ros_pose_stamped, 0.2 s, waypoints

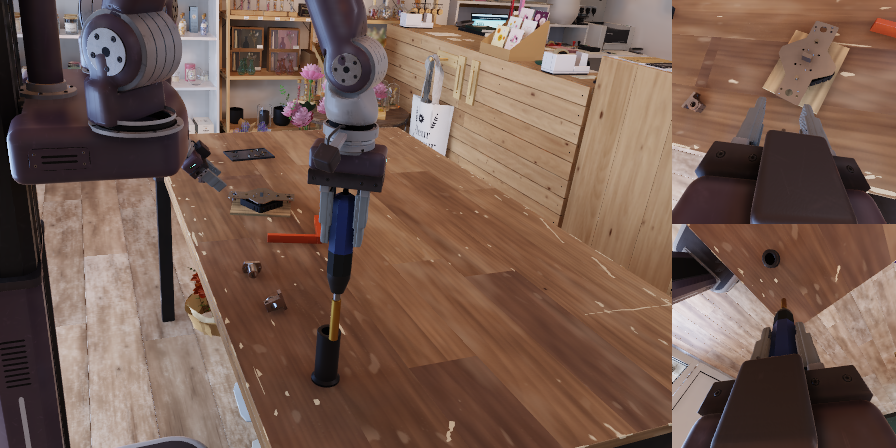R 299 -403 1072, 0 0 -100, 86 -50 0, 33. L 308 446 841, 70 19 -69, 3 -97 -23, 50. Base. Camera -18 -1109 1426, 36 84 -40, 93 -37 7
right_pose: {position: {x: 0.2993, y: -0.4026, z: 1.0720}, orientation: {x: -0.867, y: -0.499, z: -0.001, w: 0.000}}
right_gripper: {position: 0.0326}
left_pose: {position: {x: 0.3077, y: 0.4463, z: 0.8413}, orientation: {x: -0.919, y: 0.030, z: -0.375, w: 0.115}}
left_gripper: {position: 0.0501}
base: {forward: 0.0000, left: 0.0000, turn_left: 0.000}

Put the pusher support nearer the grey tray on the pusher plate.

right_pose: {position: {x: 0.2992, y: -0.4024, z: 1.0732}, orientation: {x: -0.867, y: -0.498, z: -0.001, w: -0.001}}
right_gripper: {position: 0.0225}
left_pose: {position: {x: 0.3040, y: 0.5023, z: 0.8406}, orientation: {x: -0.913, y: -0.132, z: -0.354, w: 0.156}}
base: {forward: 0.0000, left: -0.0001, turn_left: 0.000}
